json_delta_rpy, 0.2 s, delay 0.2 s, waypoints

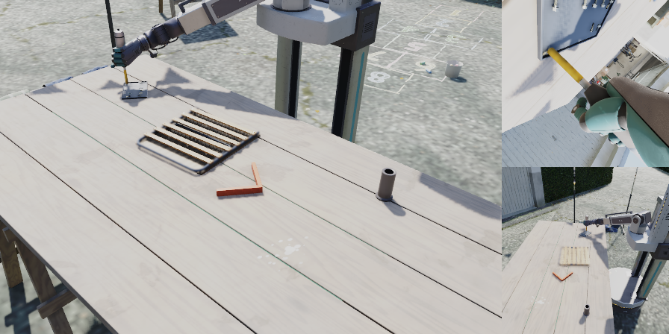R 607 -461 109, 63 -76 -14, 72 64 -27, 0, tips 36 65 102, 19 32 73, 5 29 74, -8 26 69, -21 27 70. Base. Camera 1573 1208 853, -61 -56 -56, -68 73 1

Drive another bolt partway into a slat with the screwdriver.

{"arm": {"position": {"x": -1.7, "y": 0.5, "z": 0.4}, "rotation": {"roll": -0.2, "pitch": -0.1, "yaw": 0.1}, "thumb": {"thumb_x": -2.3, "thumb_y": 3.8, "thumb_z": -2.0}, "index": {"index_x": 1.7, "index_y": 0.8, "index_z": -10.0}, "middle": {"middle_x": 0.4, "middle_y": -0.4, "middle_z": -0.9}, "ring": {"ring_x": 0.2, "ring_y": 3.0, "ring_z": -17.9}, "little": {"little_x": 4.0, "little_y": 1.9, "little_z": -23.0}}, "base": {"forward": 0.0, "left": 0.5, "turn_left": 0.0}}
